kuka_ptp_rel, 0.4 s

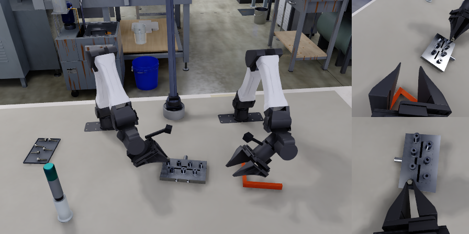R joints 22 13 119 36 60 109, 347 -57 48, -2 53 -85, 100 9 3, 14. L joints -2 22 109 34 42 110, 466 160 89, 21 -73 -65, -96 -26 -1, 45. Camera 1211 -80 847, -81 6 -58, 8 100 -1

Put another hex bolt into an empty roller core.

R: PTP_REL {A1 0.03, A2 0.00, A3 0.06, A4 -0.03, A5 -0.03, A6 0.00}
R: GRIP(28.6)
